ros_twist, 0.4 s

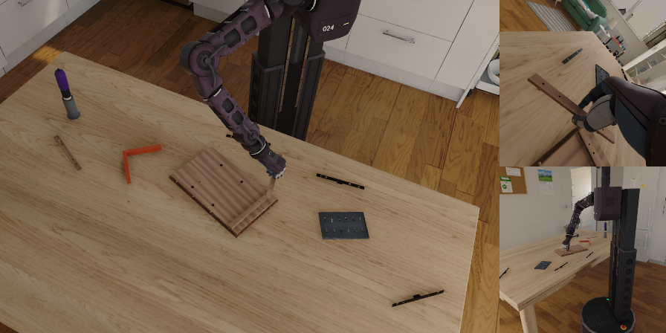R 319 -275 68, 1 1 -100, 65 76 2, 5, tips 13 28 104, 13 52 105, 5 38 55, -8 35 49, -18 34 45. Base. Camera 1041 -773 1208, -54 30 -79, 42 90 6

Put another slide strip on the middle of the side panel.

twist: {linear: {x: -0.034, y: -0.164, z: -0.001}, angular: {x: 0.03, y: -0.01, z: 0.99}}
gripper: {position: 0.000}
thumb: {thumb_x: 0.000, thumb_y: 0.000, thumb_z: 0.000}
index: {index_x: 0.000, index_y: 0.000, index_z: 0.000}
middle: {middle_x: 0.000, middle_y: 0.000, middle_z: 0.000}
ring: {ring_x: 0.000, ring_y: 0.000, ring_z: 0.000}
little: {little_x: 0.000, little_y: 0.000, little_z: 0.000}
cmd_vel: {linear: {x: 0.000, y: 0.000}, angular: {z: 0.000}}
